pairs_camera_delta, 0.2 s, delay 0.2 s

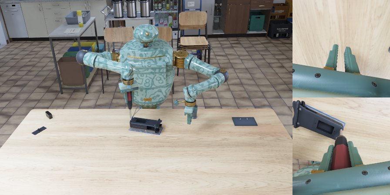R -105 16 1746, 3 86 50, -94 20 -28, 30. L 270 149 1742, 4 87 48, 32 -47 82, 16. Base. Camera 1078, -4 -87 -48

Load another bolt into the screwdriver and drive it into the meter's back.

R: position x=+0 y=+2 z=+1 grip=-30 | L: position x=+0 y=+0 z=+0 | base forward=+0 left=+0 turn_left=+0.0
